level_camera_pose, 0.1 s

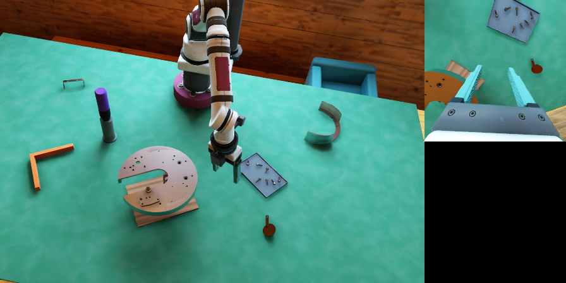R 106 922 639, 13 99 7, 81 -6 -59, 60. Camera 1042, 6 77 63, 100 -7 0
R527731410513599507581494441060

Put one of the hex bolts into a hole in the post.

R536738413516598508576493435060
